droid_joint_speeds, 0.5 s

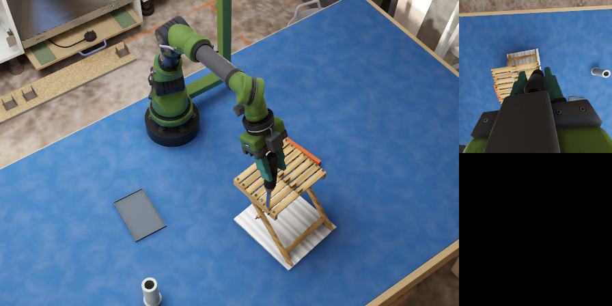R joints 19 19 23 62 -32 93 -35, 506 -13 377, 37 6 -92, 16 -99 0, 34. Camera 1139 -574 1605, -48 33 -81, 57 82 0

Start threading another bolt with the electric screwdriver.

[0.01, -0.02, 0.00, 0.05, 0.02, -0.05, 0.02, 1.00]
